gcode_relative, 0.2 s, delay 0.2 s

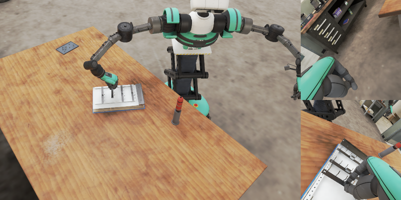R 409 -590 91, 0 0 -100, -1 100 0, 0, tips 15 38 125, 16 56 126, 6 44 64, -10 43 57, -21 41 52. L 580 500 124, 1 0 -100, -100 0 -1, 0, tips 10 -56 118, 20 -37 118, 6 -45 63, -10 -43 56, -21 -42 51. Base. Camera 1447 -525 1115, -67 11 -74, 10 99 6

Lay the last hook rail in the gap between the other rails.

T1 G91 G1 X-0.1 Y-0.4 Z-9.8
